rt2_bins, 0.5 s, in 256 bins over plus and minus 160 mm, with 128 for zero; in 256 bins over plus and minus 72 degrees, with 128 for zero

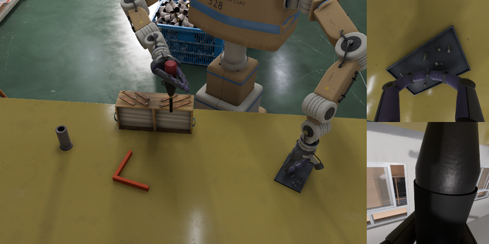R 614 102 1117, 64 77 0, -77 64 0, 0, tips 0 24 142, 0 31 158. L 395 463 768, -5 -8 -100, 87 -49 0, 6, tips 0 12 130, 0 -11 130. Base. Camera 1282 576 1781, -60 -39 -70, -56 83 1

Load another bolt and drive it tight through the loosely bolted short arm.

0 128 128 128 128 128 128 255 128 128 126 128 128 128 127 128 122 128 128 128 253 128 124 128 128 132 128 128 128 128
